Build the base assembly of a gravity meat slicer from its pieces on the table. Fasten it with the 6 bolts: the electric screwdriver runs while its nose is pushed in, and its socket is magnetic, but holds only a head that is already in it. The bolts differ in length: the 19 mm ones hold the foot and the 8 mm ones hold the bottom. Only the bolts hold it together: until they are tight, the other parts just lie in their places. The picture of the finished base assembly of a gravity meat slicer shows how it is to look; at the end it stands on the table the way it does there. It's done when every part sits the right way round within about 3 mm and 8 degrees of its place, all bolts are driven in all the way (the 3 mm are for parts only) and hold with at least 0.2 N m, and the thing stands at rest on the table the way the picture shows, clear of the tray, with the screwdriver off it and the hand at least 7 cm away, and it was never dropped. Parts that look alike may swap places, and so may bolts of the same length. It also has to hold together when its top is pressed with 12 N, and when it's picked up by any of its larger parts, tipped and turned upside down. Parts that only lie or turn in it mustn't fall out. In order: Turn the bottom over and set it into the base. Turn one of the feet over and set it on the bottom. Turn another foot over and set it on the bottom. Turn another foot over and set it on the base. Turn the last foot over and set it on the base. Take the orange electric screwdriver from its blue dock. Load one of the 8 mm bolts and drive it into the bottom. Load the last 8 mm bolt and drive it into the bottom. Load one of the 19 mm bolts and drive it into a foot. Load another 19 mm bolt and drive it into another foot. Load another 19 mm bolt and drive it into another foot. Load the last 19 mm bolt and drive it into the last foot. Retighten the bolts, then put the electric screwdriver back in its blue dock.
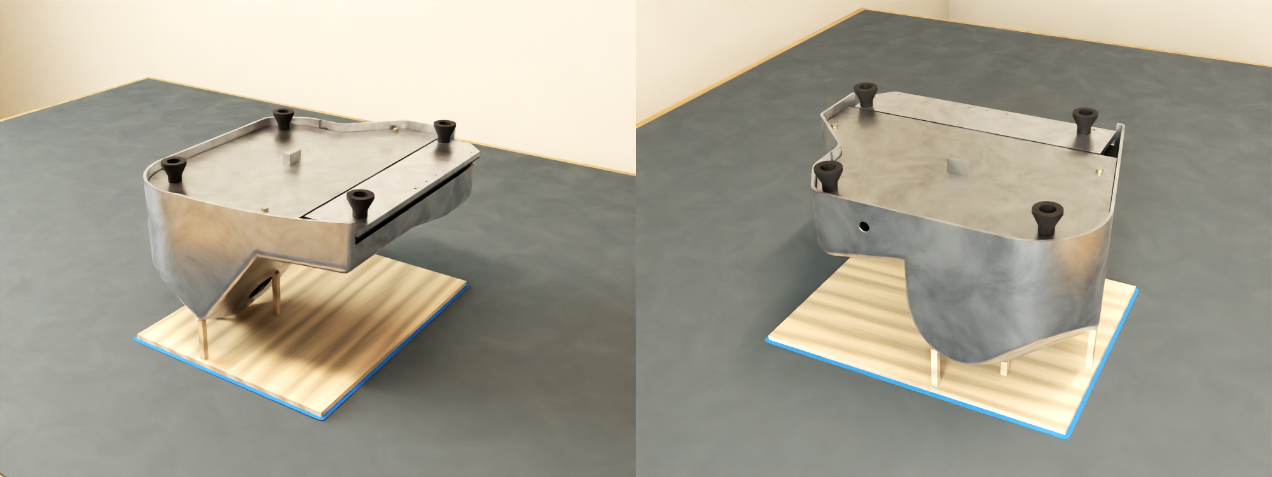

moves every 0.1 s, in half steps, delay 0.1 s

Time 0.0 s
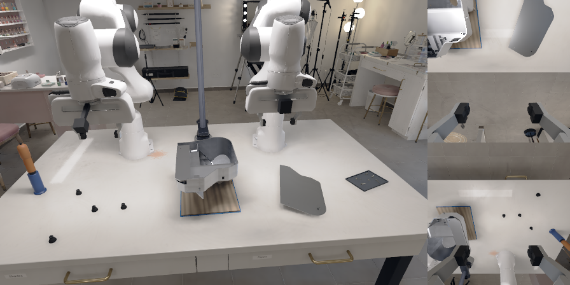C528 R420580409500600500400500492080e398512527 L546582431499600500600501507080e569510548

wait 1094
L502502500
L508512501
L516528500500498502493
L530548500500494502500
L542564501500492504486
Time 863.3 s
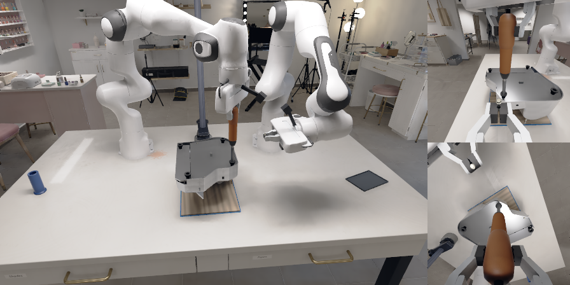C528 R513583453501600499457500410034e418516525 L540602450401511492492500600002e581512539

hold
hold
hold
hold
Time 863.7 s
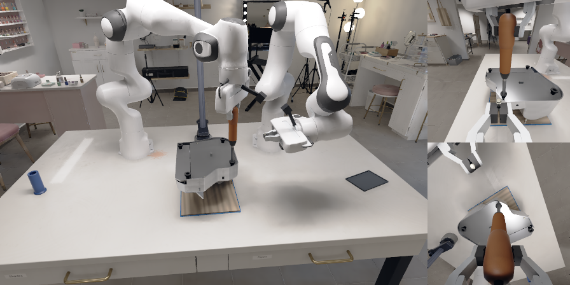C528 R513583453501600499457500410034e418516525 L540602450401511492492500600002e581512539

hold
hold
hold
hold
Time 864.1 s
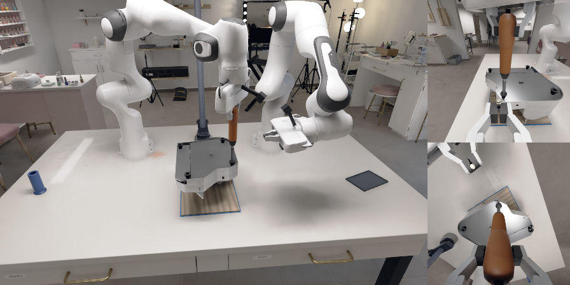C528 R513583453501600499457500410034e418516525 L540602450401511492492500600002e581512539

hold
hold
hold
hold
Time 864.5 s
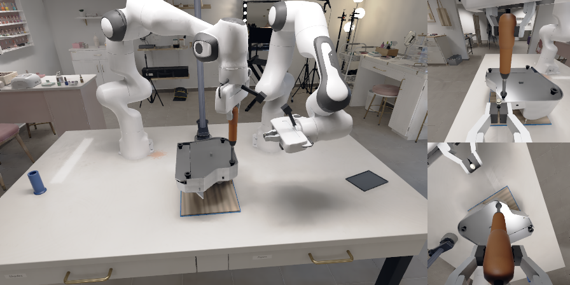C528 R513583453501600499457500410034e418516525 L540602450401511492492500600002e581512539

hold
hold
hold
hold
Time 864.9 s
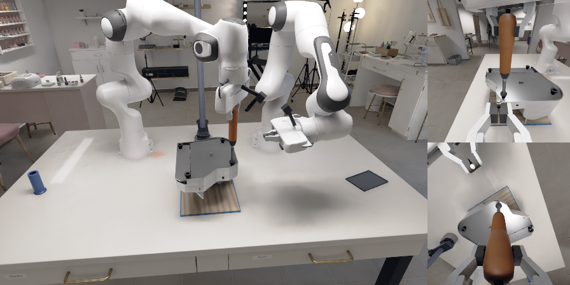C528 R513583453501600499457500410034e418516525 L540602450401511492492500600002e581512539

hold
hold
hold
hold
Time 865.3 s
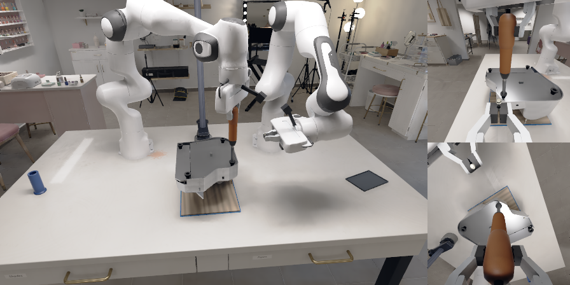C528 R513583453501600499457500410034e418516525 L540602450401511492492500600002e581512539

hold
hold
hold
hold
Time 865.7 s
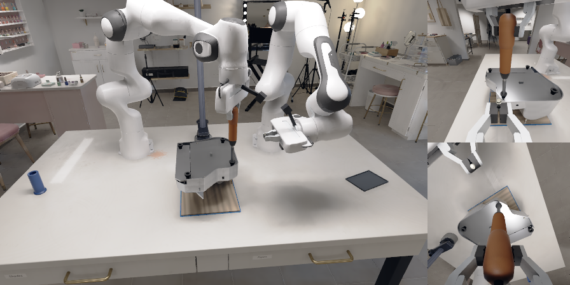C528 R513583453501600499457500410034e418516525 L540602450401511492492500600002e581512539

R500504500
R500492500
R500478500
R500468500
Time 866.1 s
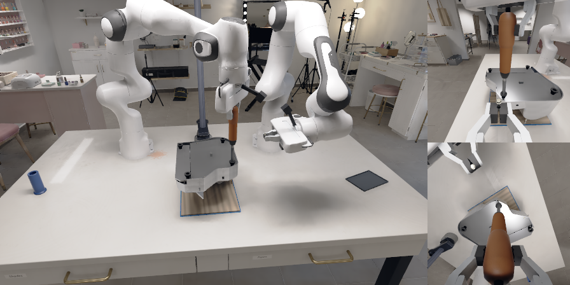C528 R514583453501600499457500410034e418516526 L540602450401511492492500600002e581512539

R500458500
R500460498500496500500
R498462498500492500500
R492460497500488500500
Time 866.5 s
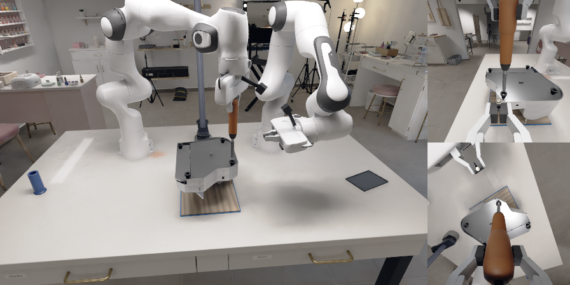C528 R513575453502600499458500409034e417515526 L540602450401511492492500600002e581512539

R487460495500480500500
R483464492500470500500
R479468492500464500500
R477470493500464500500
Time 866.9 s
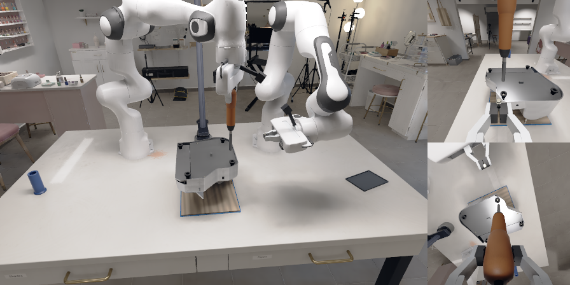C528 R510567451502600499476500403034e416515527 L540602450401511492492500600002e581512539

R477470495500464500500 L494500499
R477474493500464502500 L480500498
R477472493500464500500 L462500499
R479472494500464500500 L439500497
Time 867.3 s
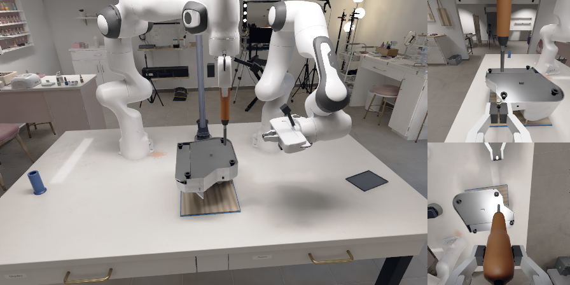C528 R505561450501600500504500400034e414514528 L537602450401511492492500600002e580512538

R479470494500464500500 L421500494
R477472493500464500500 L406498491
R477472493500464500500 L400498492e489502491
R477472495500464500500 L395498495
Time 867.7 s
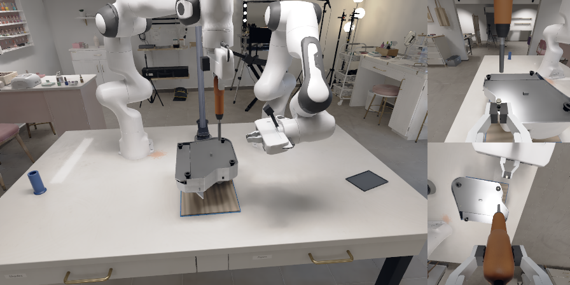C528 R501556449502600500532500405034e412513529 L520602448401511493493500600002e577513537

R477472493500462500500 L397498494
R475470493498464500500 L405498495
R479474494500466500500 L421500496
R483478496500472500500 L443502497
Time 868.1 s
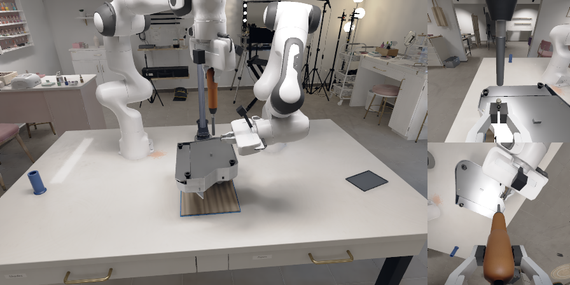C528 R496550447502600500557499418034e410512530 L499602447401511493493500600002e575514532

R488484497500480500500 L465502496
R494490499 L486500498
R498496500500498500500
hold
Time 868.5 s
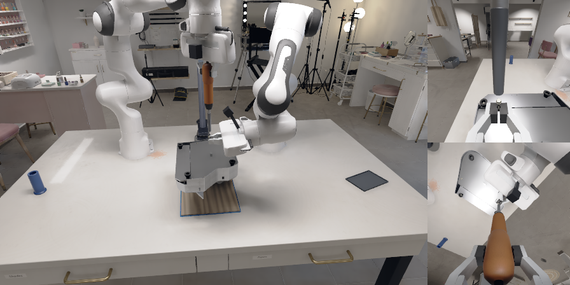C528 R493547447502600500567499426034e410512531 L492602446401511493493500600002e575515531

hold
L500500498
hold
L500500500498500500497
hold
